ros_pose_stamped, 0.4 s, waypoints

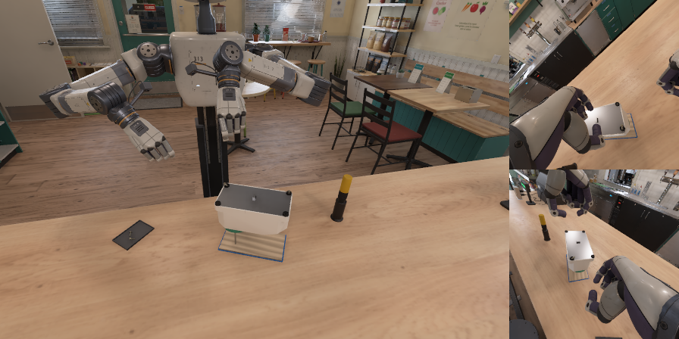R 483 -178 297, -20 36 -91, 87 50 0, 6, tips 17 32 106, 18 62 108, 7 43 75, -10 40 66, -21 39 60. L 538 -10 367, 0 -1 -100, -99 12 0, 17, tips 17 -25 106, 17 -70 108, 6 -44 74, -10 -40 66, -21 -39 60. Base. Camera 1192 -97 687, -81 22 -55, 25 97 2
right_pose: {position: {x: 0.4831, y: -0.1776, z: 0.2971}, orientation: {x: -0.489, y: -0.846, z: -0.109, w: 0.183}}
right_gripper: {position: 0.0058}
right_thumb: {thumb_x: 0.0174, thumb_y: 0.0319, thumb_z: 0.1060}
right_index: {index_x: 0.0181, index_y: 0.0621, index_z: 0.1079}
right_middle: {middle_x: 0.0067, middle_y: 0.0434, middle_z: 0.0745}
right_ring: {ring_x: -0.0096, ring_y: 0.0401, ring_z: 0.0662}
right_little: {little_x: -0.0212, little_y: 0.0389, little_z: 0.0597}
left_pose: {position: {x: 0.5380, y: -0.0096, z: 0.3670}, orientation: {x: 0.664, y: -0.748, z: 0.003, w: 0.004}}
left_gripper: {position: 0.0171}
left_thumb: {thumb_x: 0.0174, thumb_y: -0.0247, thumb_z: 0.1062}
left_index: {index_x: 0.0171, index_y: -0.0697, index_z: 0.1075}
left_middle: {middle_x: 0.0060, middle_y: -0.0439, middle_z: 0.0739}
left_ring: {ring_x: -0.0097, ring_y: -0.0401, ring_z: 0.0663}
left_little: {little_x: -0.0214, little_y: -0.0391, little_z: 0.0596}
base: {forward: 0.0000, left: 0.0000, turn_left: 0.000}

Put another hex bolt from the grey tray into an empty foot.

right_pose: {position: {x: 0.4833, y: -0.1777, z: 0.2971}, orientation: {x: -0.489, y: -0.846, z: -0.109, w: 0.183}}
right_gripper: {position: 0.0060}
right_thumb: {thumb_x: 0.0174, thumb_y: 0.0317, thumb_z: 0.1060}
right_index: {index_x: 0.0181, index_y: 0.0621, index_z: 0.1078}
right_middle: {middle_x: 0.0066, middle_y: 0.0434, middle_z: 0.0746}
right_ring: {ring_x: -0.0097, ring_y: 0.0404, ring_z: 0.0655}
right_little: {little_x: -0.0210, little_y: 0.0386, little_z: 0.0589}
left_pose: {position: {x: 0.5373, y: -0.0097, z: 0.2551}, orientation: {x: 0.833, y: -0.554, z: 0.000, w: -0.001}}
left_thumb: {thumb_x: 0.0173, thumb_y: -0.0246, thumb_z: 0.1062}
left_index: {index_x: 0.0167, index_y: -0.0695, index_z: 0.1072}
left_middle: {middle_x: 0.0059, middle_y: -0.0440, middle_z: 0.0739}
left_little: {little_x: -0.0214, little_y: -0.0391, little_z: 0.0597}
